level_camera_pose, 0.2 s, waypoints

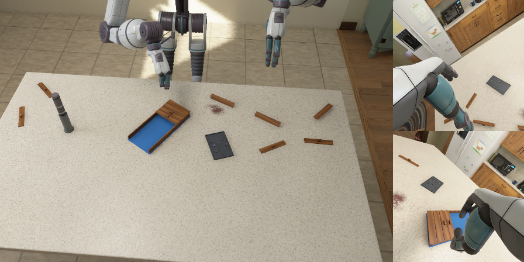R -142 1206 1268, 1 100 -6, 26 -6 -96, 16, tips 24 32 133, 26 84 135, 9 54 92. L 300 936 1181, -1 100 0, 8 0 100, 119, tips 21 14 152, 30 -130 154, 6 -130 154. Base. Camera 1376, 1 77 63, 100 -1 0
R464802567501600494526494404016t500500500i500500500m500500500 L575734545499600500508500600119t500500500i500500500m500500500 B500500500

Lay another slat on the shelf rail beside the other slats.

R455803567501600492509492401017
